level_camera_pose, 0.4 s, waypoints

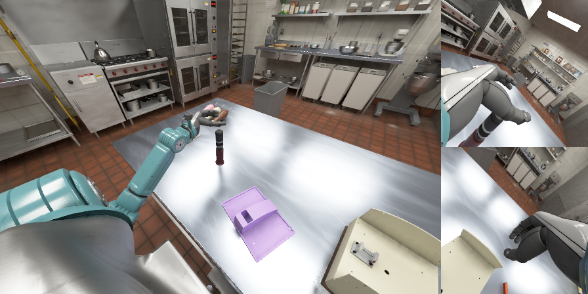R 539 322 140, 0 100 0, 66 0 75, 25, tips 15 27 124, 21 67 125, 4 67 125. L -6 304 546, 94 12 32, 32 1 -95, 72, tips 15 -3 124, 21 -90 126, 4 -90 125. Base. Head 41 40. Camera 567, 0 65 76, 100 0 0
R635581285500600500566500575025t500500500i500500500m500500500 L498576387594512532532501405072t500500500i500500500m500500500 B500500500 E500500

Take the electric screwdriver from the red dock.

R635581285500600501566499575026 L491582386594512532533501405096t500513499i500489500m500486500 E499500
